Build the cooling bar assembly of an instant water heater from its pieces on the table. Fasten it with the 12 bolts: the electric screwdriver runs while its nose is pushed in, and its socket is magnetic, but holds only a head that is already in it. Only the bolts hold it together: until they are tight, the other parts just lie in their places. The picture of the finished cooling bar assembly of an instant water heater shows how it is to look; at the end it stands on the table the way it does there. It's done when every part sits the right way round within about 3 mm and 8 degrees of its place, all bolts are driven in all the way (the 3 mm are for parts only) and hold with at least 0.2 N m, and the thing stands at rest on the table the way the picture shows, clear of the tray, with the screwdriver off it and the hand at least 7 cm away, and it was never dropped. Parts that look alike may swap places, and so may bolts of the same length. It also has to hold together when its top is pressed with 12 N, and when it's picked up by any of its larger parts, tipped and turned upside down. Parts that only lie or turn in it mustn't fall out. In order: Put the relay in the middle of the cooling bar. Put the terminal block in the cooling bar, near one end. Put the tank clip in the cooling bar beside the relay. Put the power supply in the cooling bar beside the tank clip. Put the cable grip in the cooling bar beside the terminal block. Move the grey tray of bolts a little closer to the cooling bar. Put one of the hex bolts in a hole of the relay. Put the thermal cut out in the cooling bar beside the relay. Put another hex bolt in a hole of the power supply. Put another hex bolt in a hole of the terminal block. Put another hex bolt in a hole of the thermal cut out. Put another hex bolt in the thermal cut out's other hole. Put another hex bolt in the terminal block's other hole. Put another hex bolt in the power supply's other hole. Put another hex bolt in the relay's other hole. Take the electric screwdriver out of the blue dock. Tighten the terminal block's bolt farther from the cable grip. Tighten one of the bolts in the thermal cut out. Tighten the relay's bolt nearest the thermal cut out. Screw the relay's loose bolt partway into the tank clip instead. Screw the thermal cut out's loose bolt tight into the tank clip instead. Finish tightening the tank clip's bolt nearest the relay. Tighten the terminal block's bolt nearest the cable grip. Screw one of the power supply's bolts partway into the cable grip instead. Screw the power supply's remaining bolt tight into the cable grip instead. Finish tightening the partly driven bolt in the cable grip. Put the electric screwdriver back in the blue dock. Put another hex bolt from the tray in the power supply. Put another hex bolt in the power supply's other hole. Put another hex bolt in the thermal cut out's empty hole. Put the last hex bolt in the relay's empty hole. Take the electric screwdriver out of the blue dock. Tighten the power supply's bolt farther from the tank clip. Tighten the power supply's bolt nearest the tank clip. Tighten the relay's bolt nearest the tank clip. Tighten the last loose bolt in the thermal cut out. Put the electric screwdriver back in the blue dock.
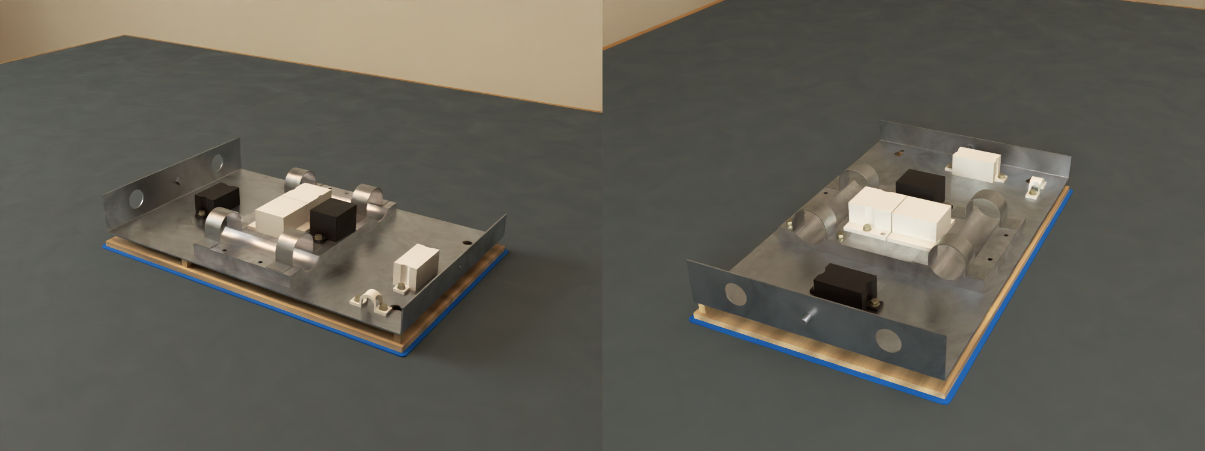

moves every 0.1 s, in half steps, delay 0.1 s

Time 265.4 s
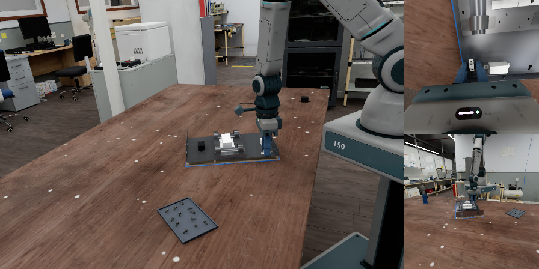C524 R543623475500600500499500600021e557479459

R494464494500502500500
R475458483500508500500
R453462474500512500500
R428476465500516500500
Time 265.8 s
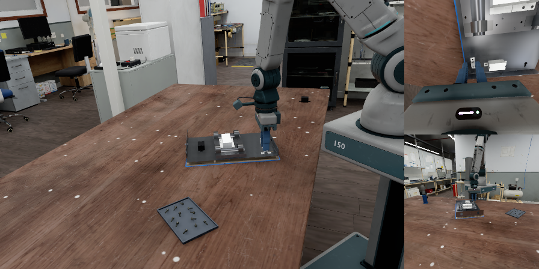C524 R541617474500600500501500600018e559475452

R416490456500520500514
R408498450500524500500
R405498442500526500525e466532422
R409500436500528500500
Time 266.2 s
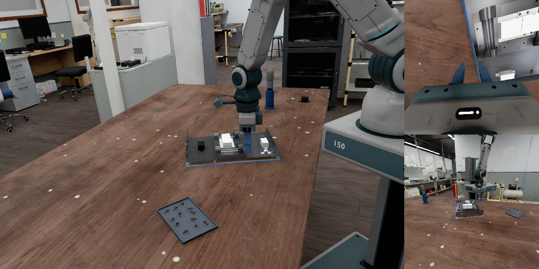C524 R524613465500600500516500599032e555477436

R413502430500530500516
R418502426500532500500
R424500424500534500516
R426500419500534502500
